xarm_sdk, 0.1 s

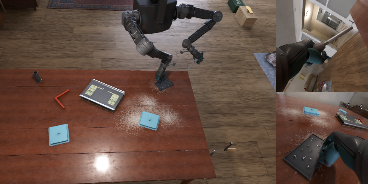R 405 -32 11, 26 11 -96, 40 -91 0, 3, tips 18 34 106, 19 60 108, 6 44 74, -10 40 66. L 378 360 118, 44 51 -74, -86 -2 -52, 0, tips 36 -61 104, 20 -34 72, 5 -34 71, -9 -30 66. Base. Camera 1409 -729 1419, -54 26 -80, 33 94 8
right.set_servo_cartesian([404.7, -31.8, 11.4, 180.0, -16.2, 23.9])
right.set_gripper_position(24)
right.move_thumb(17.7, 34.1, 106.3)
right.move_index(18.6, 60.1, 108.1)
right.move_middle(6.4, 43.6, 74.1)
right.move_ring(-10.0, 40.4, 66.2)
left.set_servo_cartesian([377.8, 360.1, 118.4, -145.0, 25.5, -72.1])
left.set_gripper_position(0)
left.move_thumb(35.8, -61.0, 104.1)
left.move_index(19.6, -34.5, 72.4)
left.move_middle(5.4, -33.7, 71.1)
left.move_ring(-8.6, -30.3, 65.6)
base.move(0.0, 0.0, 0.0)

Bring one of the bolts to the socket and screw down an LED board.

right.set_servo_cartesian([410.2, -29.1, 2.1, 180.0, -16.2, 23.9])
right.move_middle(6.4, 43.6, 73.6)
left.set_servo_cartesian([377.8, 359.7, 118.3, -145.2, 25.4, -72.2])
left.move_thumb(34.6, -63.6, 102.9)
left.move_index(21.5, -44.6, 57.5)
left.move_middle(6.0, -44.8, 55.7)
left.move_ring(-9.0, -43.4, 52.7)
